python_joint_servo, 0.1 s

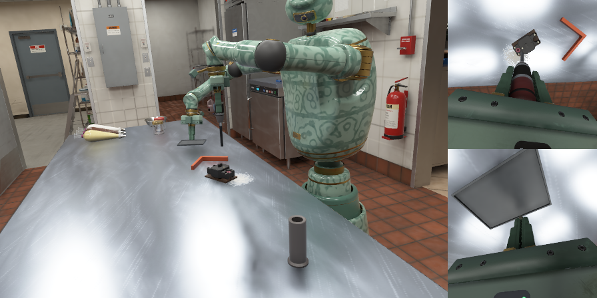R joints 96 69 -122 62 -75 62 91, 481 -563 42, 14 19 -97, -79 62 0, 2. L joints 107 11 -86 89 136 -117 -79, 474 -1 279, 1 0 -100, -29 -96 0, 34. Torso joints 292. Base. Camera 804 1164 480, -27 -92 -28, -95 30 -8
right.servo_j([1.672, 1.200, -2.136, 1.080, -1.301, 1.090, 1.591])
right.gripper.move(0.002)
left.servo_j([1.873, 0.200, -1.507, 1.561, 2.379, -2.035, -1.384])
left.gripper.move(0.034)
torso.move(0.292)
base.move(0.000, 0.000, 0.000)

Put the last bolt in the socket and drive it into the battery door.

right.servo_j([1.742, 1.226, -2.125, 1.160, -1.350, 1.201, 1.375])
right.gripper.move(0.000)
left.servo_j([1.875, 0.200, -1.507, 1.561, 2.381, -2.036, -1.383])
left.gripper.move(0.024)
